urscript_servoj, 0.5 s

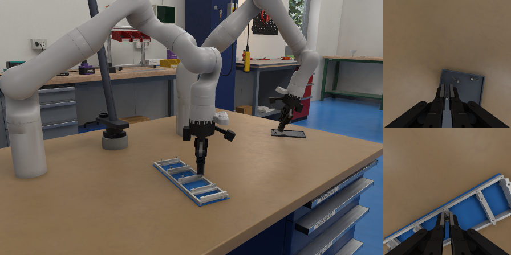R joints 71 58 56 87 -52 64 -139, 457 31 48, -1 0 -100, 71 -71 -1, 6. L joints -39 46 13 94 -10 57 11, 345 636 44, -19 -20 -96, -71 70 0, 7. Camera 1093 -584 408, -71 65 -26, 67 74 1
servoj([1.2475, 1.0181, 0.9764, 1.5165, -0.9054, 1.1174, -2.4254]) # right
rq_move(237) # right
servoj([-0.6796, 0.8002, 0.2257, 1.6491, -0.1726, 0.9960, 0.1857]) # left
rq_move(234) # left

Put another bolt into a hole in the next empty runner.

servoj([1.2639, 1.0415, 1.0273, 1.5243, -0.9526, 1.1408, -2.7010]) # right
rq_move(255) # right
rq_move(229) # left
